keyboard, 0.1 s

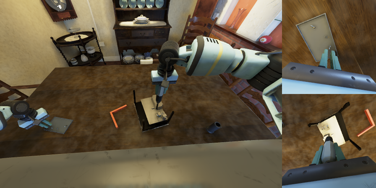R 105 376 335, 1 100 0, -100 1 -6, 33. L -601 591 238, 0 100 0, -67 0 -75, 10. Base. Camera 633, 0 77 64, 100 0 0

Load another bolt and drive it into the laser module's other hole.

R> f2 x10
